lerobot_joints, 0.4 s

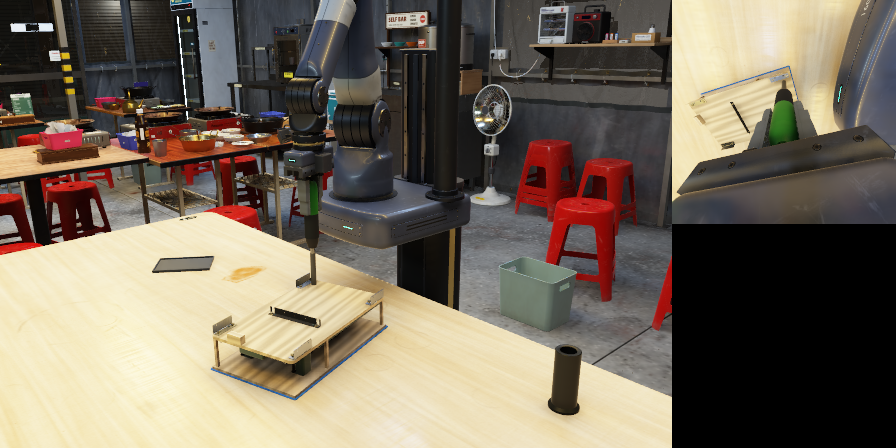R joints -24 13 128 0 39 95, 277 95 1000, 0 -1 -100, -95 -32 0, 30. Torso joints 588. Base. Camera 979 1099 1332, -58 -76 -29, -79 61 -3
{"j1.pos": -23.6, "j2.pos": 12.9, "j3.pos": 128.3, "j4.pos": -0.5, "j5.pos": 39.5, "j6.pos": 95.2, "grip.pos": 27, "t1.pos": 588.4, "forward.pos": 0.0, "left.pos": 0.0, "turn_left.pos": 0.0}

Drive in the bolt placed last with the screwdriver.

{"j1.pos": -22.5, "j2.pos": 10.1, "j3.pos": 128.1, "j4.pos": -0.6, "j5.pos": 42.4, "j6.pos": 94.2, "grip.pos": 0, "t1.pos": 588.4, "forward.pos": 0.0, "left.pos": 0.1, "turn_left.pos": 0.0}
